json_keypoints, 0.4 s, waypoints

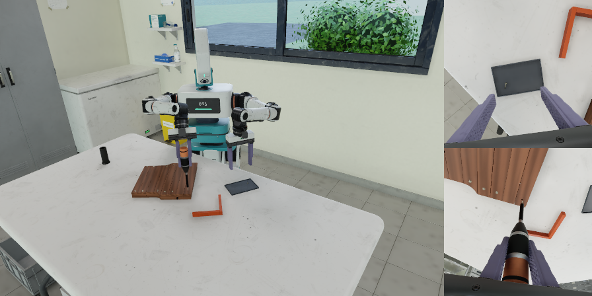R 685 13 184, 53 14 -84, -25 97 0, 36. L 564 255 124, -1 0 -100, 48 -88 0, 90. Base. Camera 1914 384 875, -89 -14 -44, -14 99 -4
{"right": {"points": [621.5, -3.6, 285.0, 691.8, -14.1, 184.4, 677.8, 40.2, 184.5]}, "left": {"points": [564.4, 255.8, 243.6, 589.9, 206.9, 123.6, 537.3, 303.7, 123.6]}, "base": [0.0, 0.0, 0.000]}

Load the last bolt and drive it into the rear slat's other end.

{"right": {"points": [621.0, -3.4, 286.2, 686.8, 3.5, 185.7, 681.8, 22.9, 185.7]}, "left": {"points": [537.1, 276.7, 204.0, 547.2, 225.0, 84.0, 525.9, 328.2, 84.0]}}
